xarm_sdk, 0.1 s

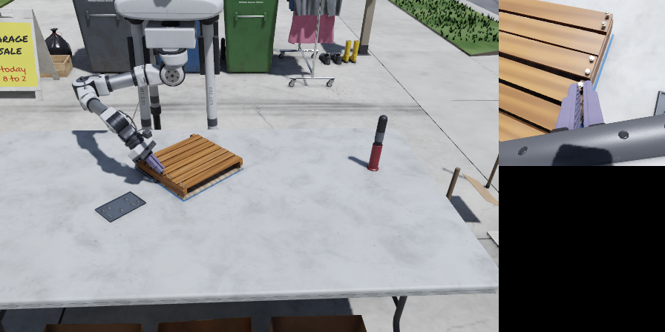R 656 -25 835, 19 62 -76, 95 -30 0, 6. Base. Camera 2018 202 1727, -84 6 -54, 6 100 2
arm.set_servo_cartesian([655.9, -25.2, 835.5, 179.9, -40.8, 72.8])
arm.set_gripper_position(46)
base.move(0.0, 0.0, 0.0)

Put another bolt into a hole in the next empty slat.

arm.set_servo_cartesian([655.9, -25.2, 832.5, 179.9, -40.8, 72.7])
arm.set_gripper_position(1)
base.move(0.0, 0.2, 0.0)
